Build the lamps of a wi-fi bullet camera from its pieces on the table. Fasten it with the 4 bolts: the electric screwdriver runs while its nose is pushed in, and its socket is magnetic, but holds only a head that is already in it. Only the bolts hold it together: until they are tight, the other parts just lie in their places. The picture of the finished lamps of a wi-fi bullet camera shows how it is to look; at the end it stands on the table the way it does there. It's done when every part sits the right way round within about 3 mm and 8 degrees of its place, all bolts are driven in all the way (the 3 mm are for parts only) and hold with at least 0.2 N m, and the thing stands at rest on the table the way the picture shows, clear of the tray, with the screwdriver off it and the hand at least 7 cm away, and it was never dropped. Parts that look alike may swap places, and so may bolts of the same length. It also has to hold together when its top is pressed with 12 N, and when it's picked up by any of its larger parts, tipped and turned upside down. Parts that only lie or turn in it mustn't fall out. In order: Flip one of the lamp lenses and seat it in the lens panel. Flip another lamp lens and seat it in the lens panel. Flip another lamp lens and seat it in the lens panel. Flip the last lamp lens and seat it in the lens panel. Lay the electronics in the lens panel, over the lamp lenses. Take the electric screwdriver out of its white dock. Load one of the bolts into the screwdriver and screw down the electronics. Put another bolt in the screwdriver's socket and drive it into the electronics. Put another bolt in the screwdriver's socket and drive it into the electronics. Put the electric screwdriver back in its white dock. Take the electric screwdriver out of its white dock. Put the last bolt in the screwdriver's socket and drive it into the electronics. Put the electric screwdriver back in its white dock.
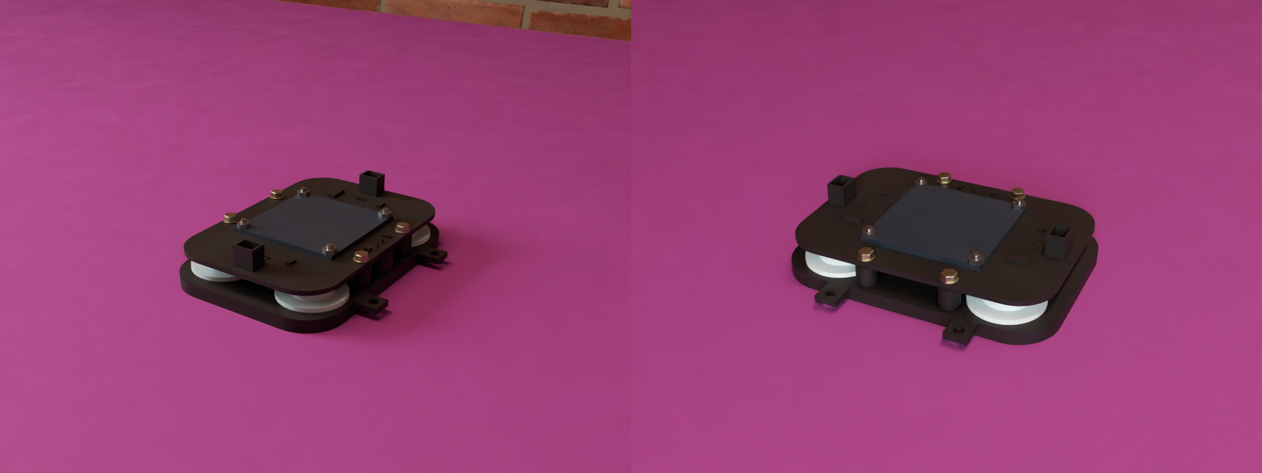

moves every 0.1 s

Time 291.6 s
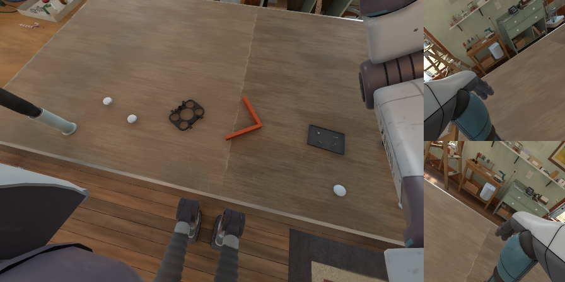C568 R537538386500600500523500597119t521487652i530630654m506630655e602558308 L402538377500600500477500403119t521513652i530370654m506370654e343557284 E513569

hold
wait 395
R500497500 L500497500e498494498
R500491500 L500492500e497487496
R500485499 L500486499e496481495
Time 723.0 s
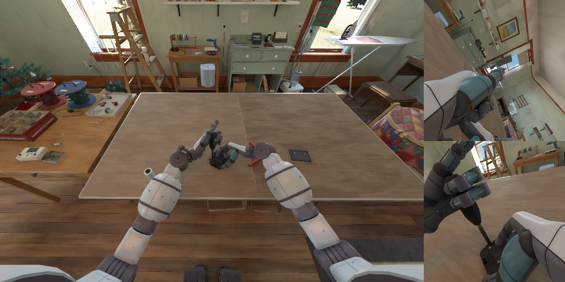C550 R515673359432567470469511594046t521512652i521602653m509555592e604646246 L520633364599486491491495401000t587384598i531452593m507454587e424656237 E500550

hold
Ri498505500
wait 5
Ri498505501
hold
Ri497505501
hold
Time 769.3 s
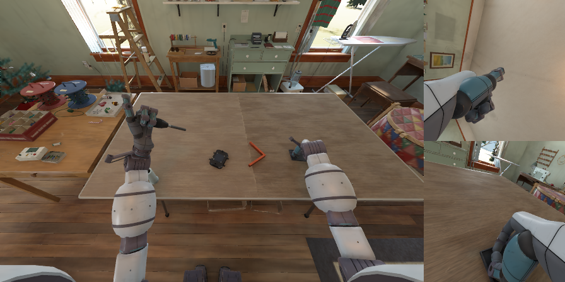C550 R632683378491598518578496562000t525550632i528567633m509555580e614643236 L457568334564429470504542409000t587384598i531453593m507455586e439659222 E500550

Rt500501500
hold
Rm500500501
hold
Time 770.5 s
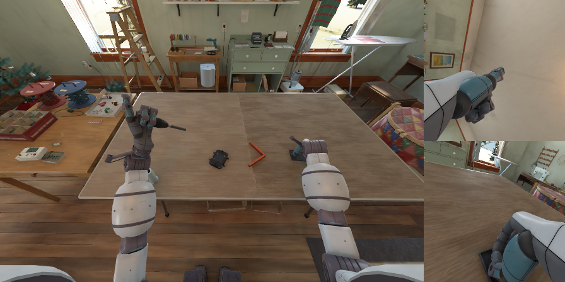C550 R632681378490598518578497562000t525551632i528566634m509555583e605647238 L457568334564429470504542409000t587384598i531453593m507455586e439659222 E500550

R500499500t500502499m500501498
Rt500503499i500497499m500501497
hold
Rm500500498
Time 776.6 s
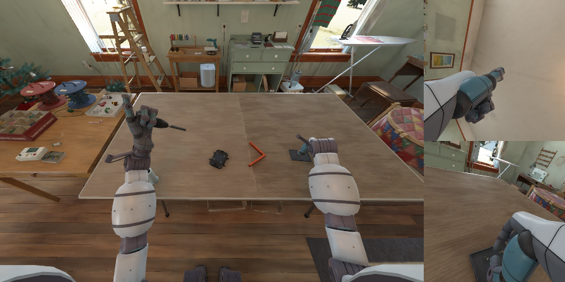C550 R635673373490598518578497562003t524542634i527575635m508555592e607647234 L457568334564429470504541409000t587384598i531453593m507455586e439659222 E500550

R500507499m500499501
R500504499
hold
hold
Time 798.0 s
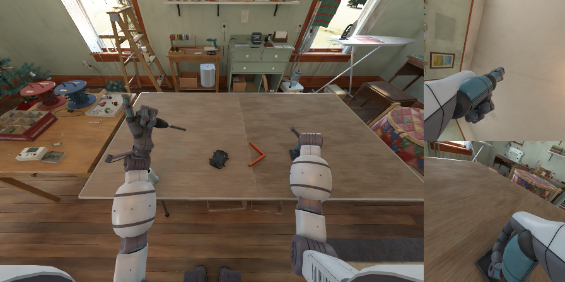C550 R634678377490598517594504535000t524550632i528567634m508554583e585652250 L457568334564429470504541409000t587384598i531453593m507455586e439659222 E500550

R492476499500497496500
R484473499500495493500
R477472498501493489500
R471472497501491486500i500498500
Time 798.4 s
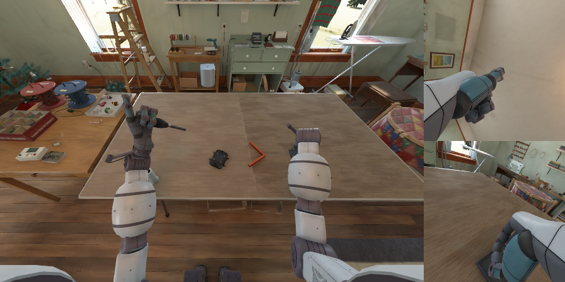C550 R628666377499599517591493542000t524550632i528567634m508554583e585652248 L457568334564429470504541409000t587384598i531453593m507455586e439659222 E500550

R469472495501490485500t501502499m500501498e504503485
R468472496501490485500t501503499i501497499m500501497
R469474496501490485500
R469473496501490485500i500498499m500500498
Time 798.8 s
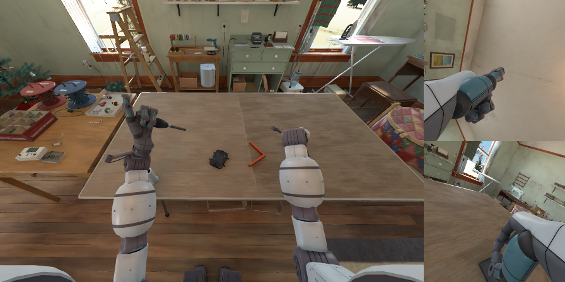C550 R615654375519596520580473554000t525550632i528566634m509555581e586653243 L457568334564429470504542409000t587384598i531453593m507455586e439659222 E500550

R469473496501490484500t500502499i500499499m501500500e509499491
R469472496501490484500m500500502
R470472496501490485500
R470472497501490485500
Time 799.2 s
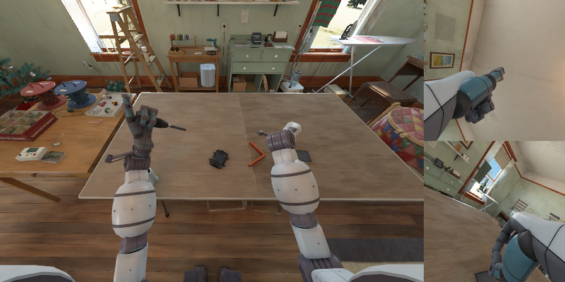C550 R603642374538589526562455564000t525550632i528566634m509555582e589653239 L457568334564429470504542409000t587384598i531453593m507455586e439659222 E500550

R471472498501490485500
R470474497501489485500m500499501e514496500
R469475496501489484500
R468477496501490484500
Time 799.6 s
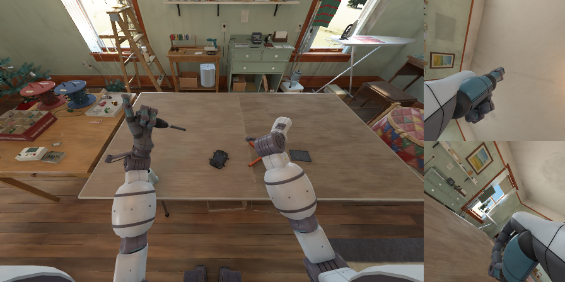C550 R590629372553577534539441571000t525550632i528566634m509555583e594651239 L457568334564429470504541409000t587384598i531453593m507455586e439659221 E500550

R465480497501490485500e508496502
R463484496501490485500
R462486495501490485500
R462488493501490485500e507498501
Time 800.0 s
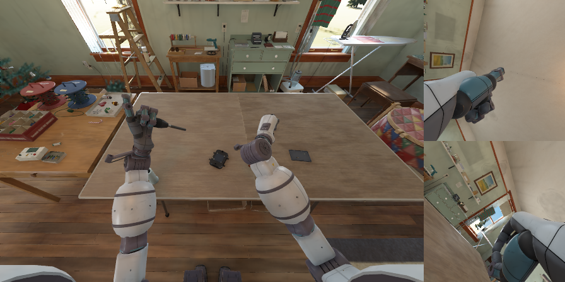C550 R577622371563565543517435574000t525550632i528566634m509554583e596650240 L457568334564429470504542409000t587384598i531453593m507455586e439659222 E500550

R462488493502490484500
R463489493501490484500
R463489493501489485500e507496504
R462488494501489485500
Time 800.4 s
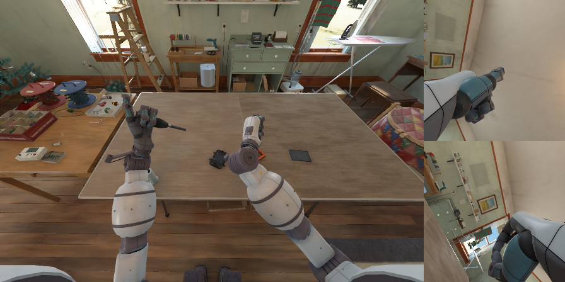C550 R559615368569546555487433573000t525550632i528566634m509554583e599649241 L457568334564429470504542409000t587384598i531453593m507455586e439659222 E500550

R461488495501490485500
R462488496501490484500e504496511
R462488495501489484500
R464487494501489485500
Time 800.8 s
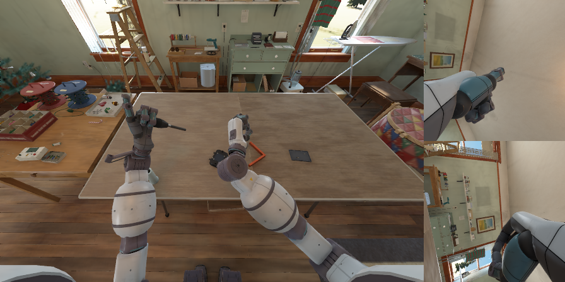C550 R542609367569529566461438568000t525550632i528566634m509554583e600648246 L457568334564429470504542409000t587384598i531453593m507455586e439659222 E500550

R464487494501490485500e505495513
R465489495501490484500
R467491496501489485500
R469496495501489485500
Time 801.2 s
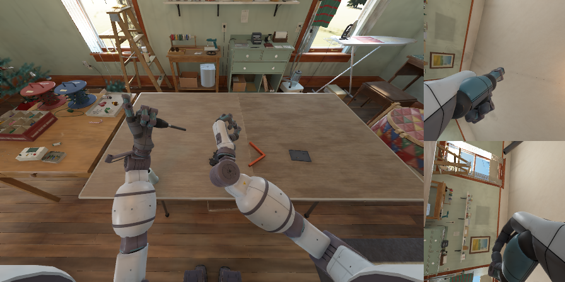C550 R526604365563512577438449559000t525550632i528566634m509554583e601646251 L457569334564429470504541409000t587384598i531453593m507455586e439659222 E500550

R472500496502489484500e513491511
R475506497501489484500
R478510499501489485500
R479511500501490485500
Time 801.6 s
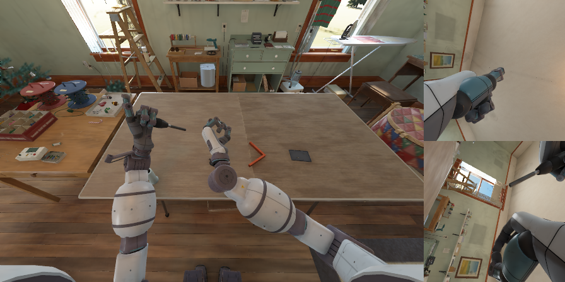C550 R514605363552497586419464547000t525550632i528566634m509554583e606642255 L457568334564429470504541409000t587384598i531453593m507455586e439659222 E500550

R478512500501490484500e516487512
R478512499501489484500
R479513499501489485500
R479513499500489485500
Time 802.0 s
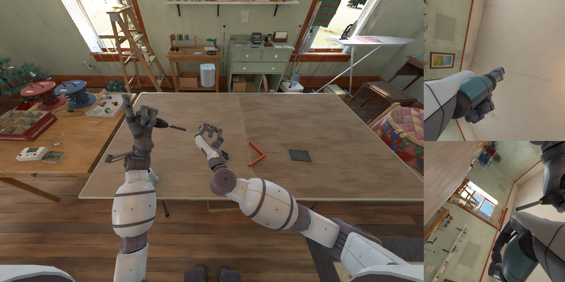C550 R504610363536484592407484534000t525550632i528566634m509554583e612637260 L457569334564429470504541409000t587384598i531453593m507455586e439659222 E500550

R479512500500489484500
R479511501501490484500
R479511501501490484500e510484522
R479509500500489485500
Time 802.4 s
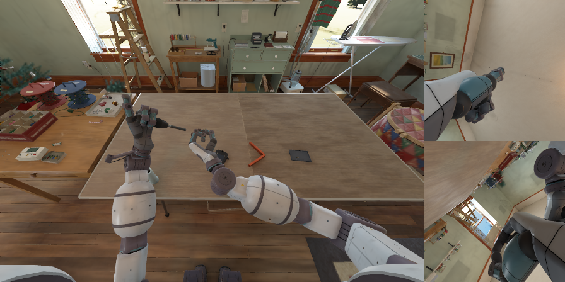C550 R494614363518476595402506520000t525550632i528566634m509554583e615632267 L457568334564429470504541409000t587384598i531453593m507455586e439659222 E500550

R479507499500490485500
R480505498500491487500
R480501498500493489500
R482495496500495493500
